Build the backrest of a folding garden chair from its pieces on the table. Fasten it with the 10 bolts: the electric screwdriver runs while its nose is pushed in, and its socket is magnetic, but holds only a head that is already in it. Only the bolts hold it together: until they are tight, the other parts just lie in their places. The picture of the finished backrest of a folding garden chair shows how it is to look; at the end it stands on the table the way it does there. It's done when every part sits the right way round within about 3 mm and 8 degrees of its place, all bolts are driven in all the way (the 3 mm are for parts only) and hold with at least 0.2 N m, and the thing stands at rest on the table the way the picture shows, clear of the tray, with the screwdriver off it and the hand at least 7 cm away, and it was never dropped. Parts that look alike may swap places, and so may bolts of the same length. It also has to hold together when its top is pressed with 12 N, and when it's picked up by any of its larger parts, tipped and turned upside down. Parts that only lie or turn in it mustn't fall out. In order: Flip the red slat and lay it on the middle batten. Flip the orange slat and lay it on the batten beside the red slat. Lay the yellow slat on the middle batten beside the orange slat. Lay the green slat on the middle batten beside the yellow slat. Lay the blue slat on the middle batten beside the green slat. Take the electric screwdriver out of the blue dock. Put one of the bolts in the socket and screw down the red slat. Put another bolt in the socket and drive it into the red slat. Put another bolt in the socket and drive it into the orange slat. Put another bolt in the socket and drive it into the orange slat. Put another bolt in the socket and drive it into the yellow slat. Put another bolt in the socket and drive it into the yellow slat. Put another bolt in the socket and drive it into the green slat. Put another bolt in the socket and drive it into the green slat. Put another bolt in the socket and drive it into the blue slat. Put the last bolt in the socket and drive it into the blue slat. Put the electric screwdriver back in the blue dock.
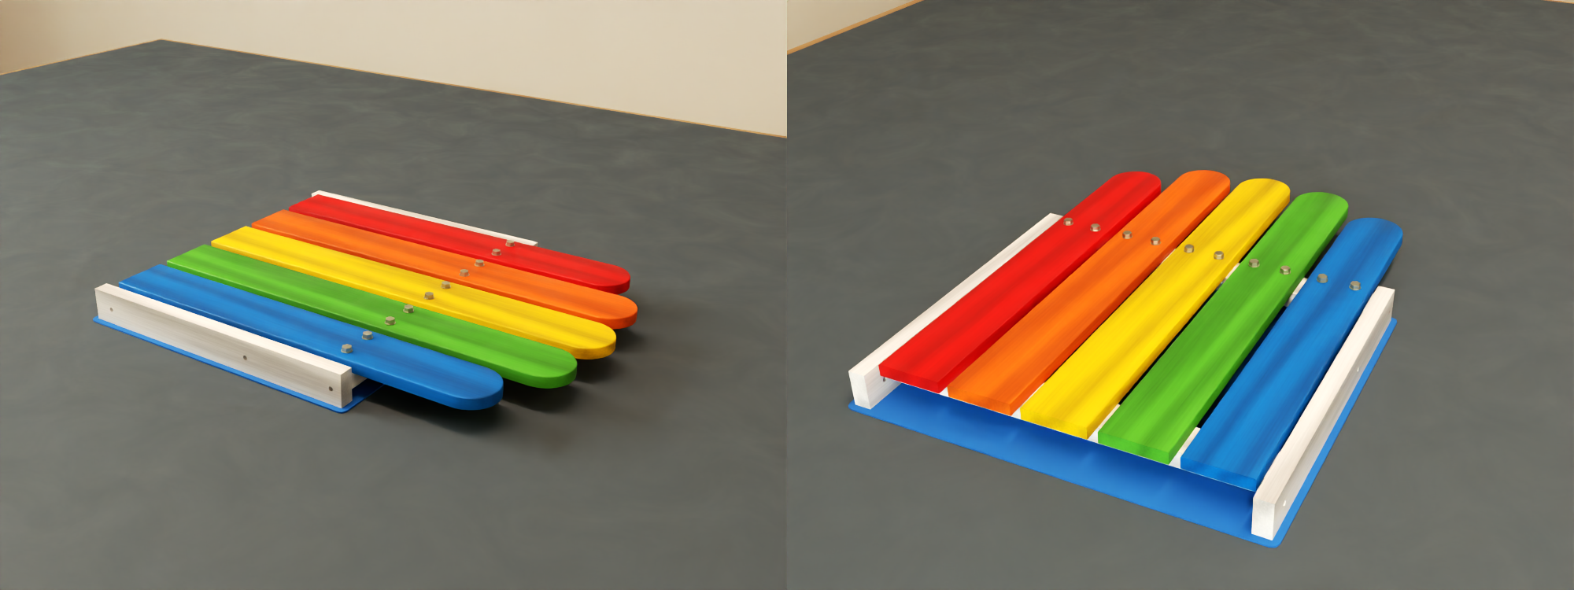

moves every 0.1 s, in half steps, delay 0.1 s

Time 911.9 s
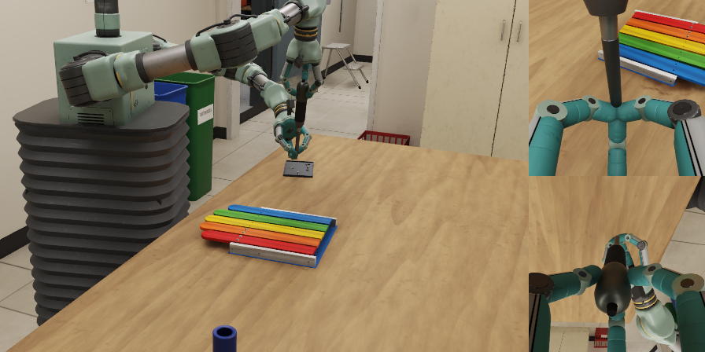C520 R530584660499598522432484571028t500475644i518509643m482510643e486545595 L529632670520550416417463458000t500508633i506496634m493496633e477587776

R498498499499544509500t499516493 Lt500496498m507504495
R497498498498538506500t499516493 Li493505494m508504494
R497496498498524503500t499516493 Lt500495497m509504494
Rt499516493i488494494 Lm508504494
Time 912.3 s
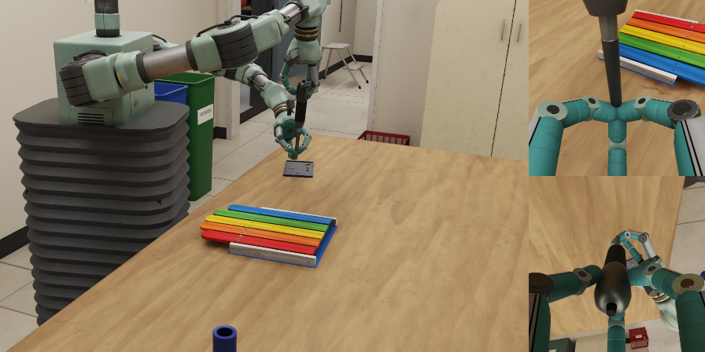C520 R531584660499598521453482586028t500474644i518509643m482510643e486546596 L529632670520550416417463458000t500508633i506496634m493496633e477587776

R497496498500502500500t499516493 Lt500496498
Rt499516493 Lt500497498i494504495m507503496
Rt499516492
Rt499516492e490468503
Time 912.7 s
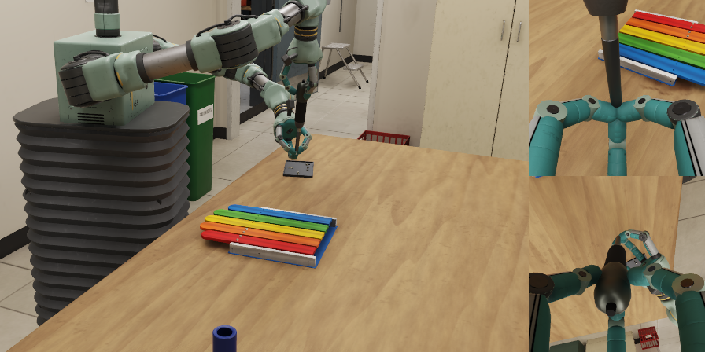C520 R531584660499598520455482587028t500474644i518509643m482510643e486546596 L529632670520550416417463458000t500508634i506496634m493496634e477587776

Rt499516492
Rt499516493m516487489 Lt500496498m507503495
Rt499516493
Rt499516493 L497498498498500499500
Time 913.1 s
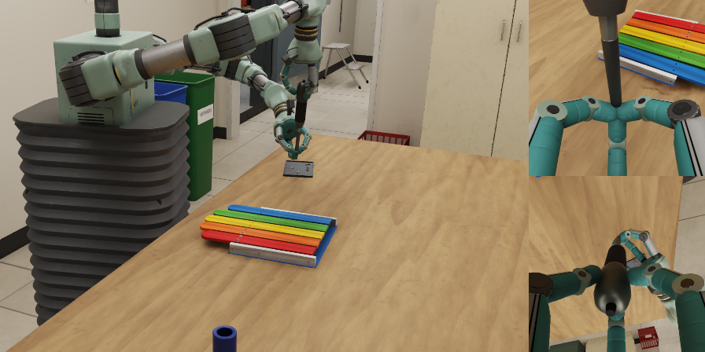C520 R531584660500598520455482587028t500474644i518509643m482510643e485541596 L529632670520550416417463458000t500507634i506496634m493496634e477587776

Rt499516493 L497498498494500498500
Rt499516493 L498498496490500497500
Rt499516493 L498498496485500497500t500497498i495504496m506503496
Rt499516493 L498496496482500497500t500498498i497503497m504502497
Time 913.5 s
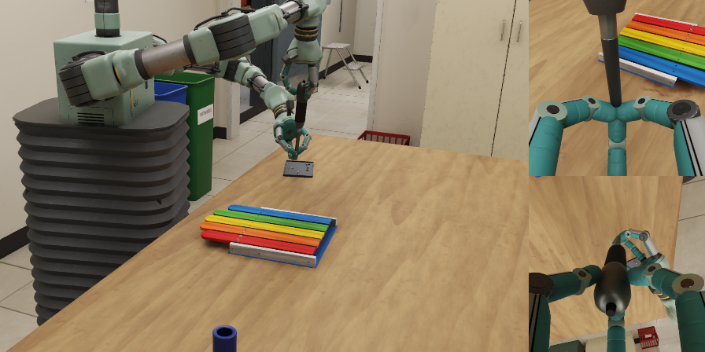C520 R531585660499598520455482587028t500474644i518509643m482510643e485541596 L529632670520548414417462459000t500507634i506496634m493496634e476589776

Rt499516493 L498498496481500496500
Rt499516493 L497498498483500496500
R497496498t499516493 L497498498488500496500
Rt499516493 L496500499
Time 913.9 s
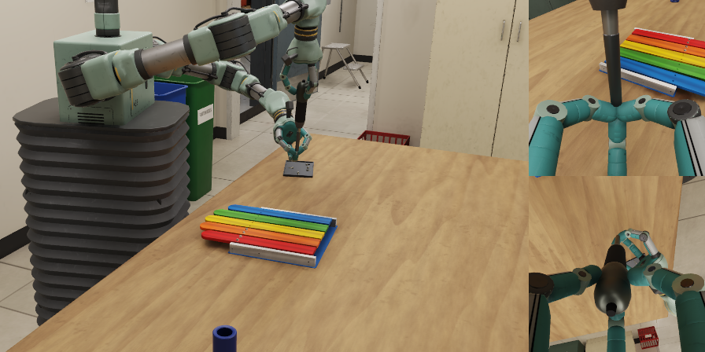C520 R531584660499598520455482587028t500474644i518509643m482510643e485541596 L530632669521537409416459464000t500508633i506496634m493496634e472598776

Rt499516493 L496506499
Rt499517493 L496518502t500497498
Rt499517493 L495528507503500500500i497502498
Rt499517492 L494532508504500501500
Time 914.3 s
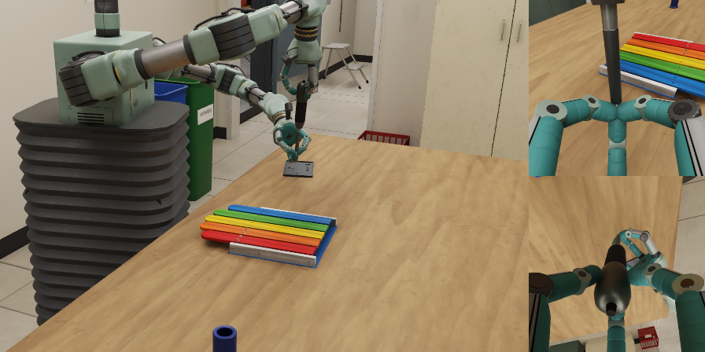C520 R531585660499598520455482587028t500474644i518509643m482510643e485541596 L529634670521535409416459465000t500508633i507496634m493496634e471601776

Rt499516492 L496526509506500502500
Rt499516492i488493494 L497518505
Rt499516493
Rt499516493
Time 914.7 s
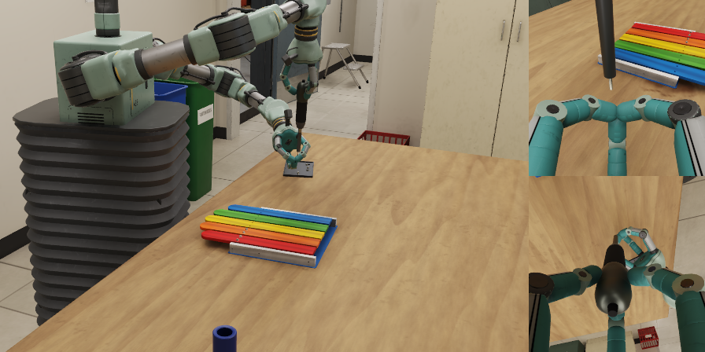C520 R531584660500598520455482587028t500475644i518510643m482510643e485541596 L529639671521537410416459464000t500508633i506496634m493496634e471602776

Rt499516493
Rt499516493
Rt499516493
Rt499516493
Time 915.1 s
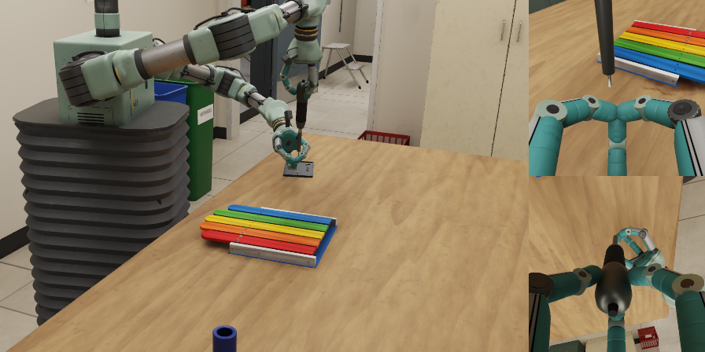C520 R531584660500598520455482587028t500475644i518510643m482510643e485541596 L529639671521538410416459464000t500508633i506496634m493496634e471602776

Rt499516493
Rt499516493
Rt499516493
Rt499516493
Rt499516493
Rt499516493
Rt499516493
Rt499516493
Rt499516493
Rt499516493
Rt499516493 L497498498
Rt499516493i488492494m517488490
Rt499516493
Rt499516493
Rt499516493m516487489
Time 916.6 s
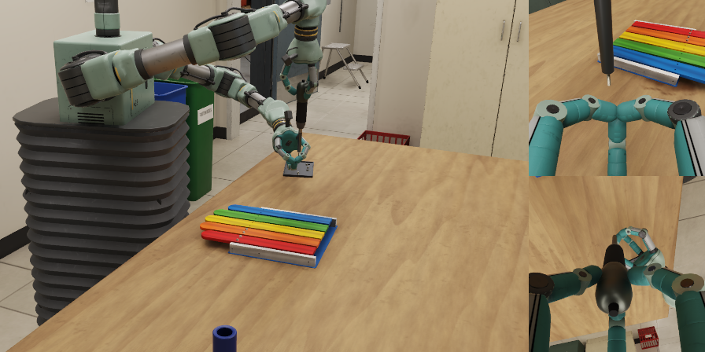C520 R531584660500598520455482587028t500475644i519509643m482510643e485541596 L529640671521538410416459463000t500508633i506496634m493496634e471602776

Rt499516493i487493493
Rt499516493
Rt499516493
Rt499516493
Rt499516493
Rt499516493
Rt499516493
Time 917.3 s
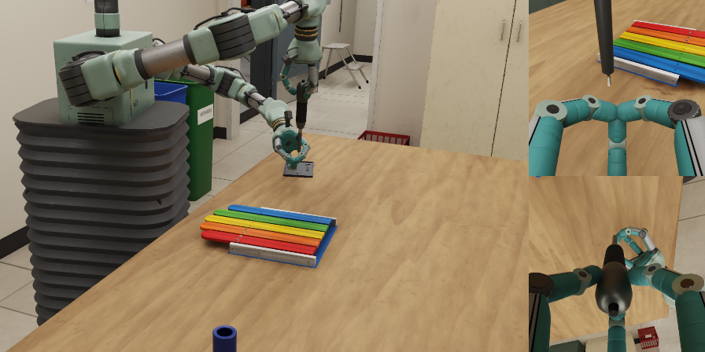C520 R531584660500598520455482587028t500475644i518510643m482510643e485541596 L529640671521538410416459464000t500508633i506496634m493496634e471602776

Rt499516493
Rt499516493
Rt499516493
Rt499516493
Rt499516493
Rt499516493
Rt499516493i487493493
Rt499516493
Rt499516493
Rt499516493
Rt499516493 L496496502t500495496i494504495m507503495
Rt499516493 L496494509t500491493i488507490m512507490
R495496494501498498500t499516493 L492492514502500501500m513507490
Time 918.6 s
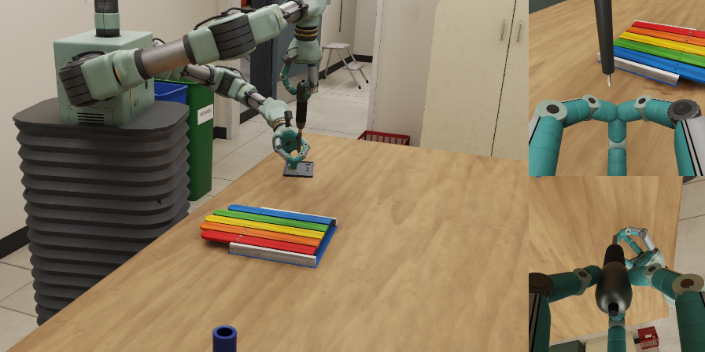C520 R531584660500598520455482587028t500475644i518510643m482510643e485541596 L529640672521538410416459463000t500508633i506496633m493496633e470602777

R488496482500492497500t499516493 L487488515501500508500t500495496i493504494m508504494
R478496465500484497500t499516493 L483484507500498520500t500503499i503500498m499499498
R469498444499472494500t499516493 L477478491501496537500t500510501i509496500m492495500
R458500424497460493500t499516493 L473474466501494554500t500506500i506497500m495497500e537456482
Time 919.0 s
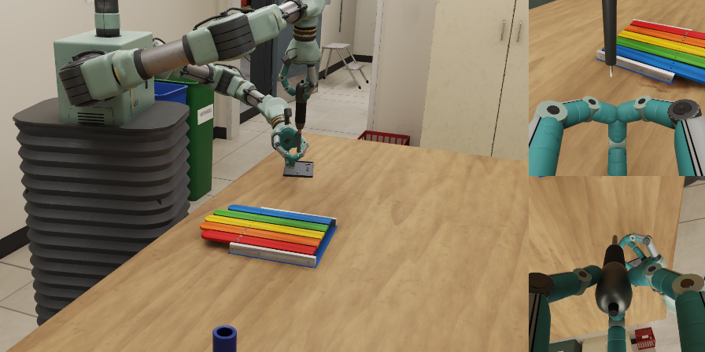C520 R529585656500598520450483585028t500475644i518510643m482510643e484541590 L527638674519539410420453463000t500509632i507496632m493497632e470599778

R450504405497450490500t499516493 L469472434503490571500t500511501i511494501m489493501
R442510392497442490500t499516493 L465476411507488586500t500504499i505497500m495497500
R438516387497440490500t499516493 L462480395510484596500t500511500i511494500m490494500
R436520386496440492500t499516493 L461486389515480599500t500504500i504498500m496498500
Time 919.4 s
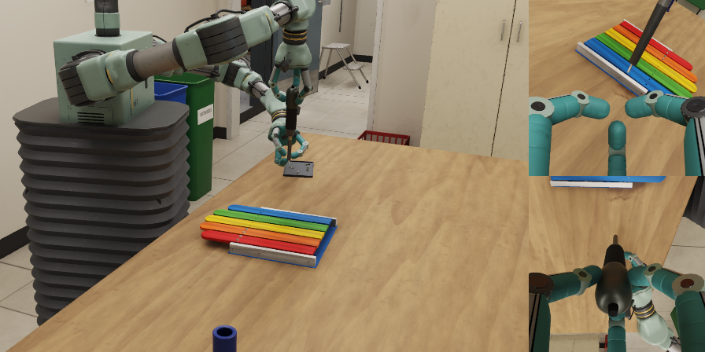C520 R522586642500598518428487569028t500475644i518510643m482510643e480541576 L522635665507545411444428459021t500519633i516491632m484491633e478591773

R437524389496440492500t499516493i486493493 L461492386521478601500t500511501i510494500m491494500
R437530392496440492500t499516493 L461500386526478597500t500503500i503498500m496498500
R439534393496440492500t499515493 L459506385530476595500t500508501i507496501m492495501e568462367
R441538397497444493500t499515493i487492493 L459512385534474590500m495497501
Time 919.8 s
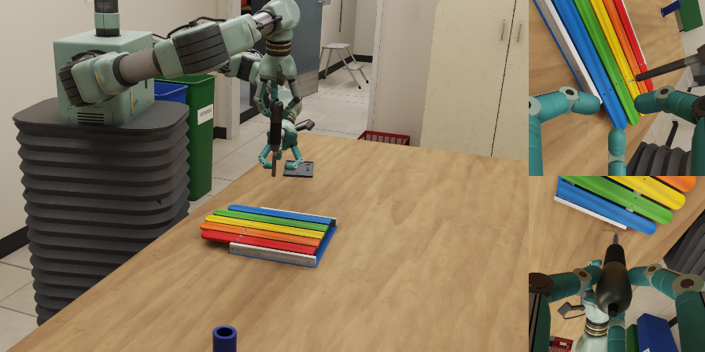C520 R510592620499599516406494533028t500475644i518510643m482510643e468544552 L514634643484554418508418444039t500528633i524486632m476486633e495581749

R444542403496446495500t499516493 L461514389534474583500
R450546415496452495500t499516493 L463518397532478572500
R460548432496460495500t499516493 L466518410527482556500
R470544452498472496500t499515493 L470518425519488538500
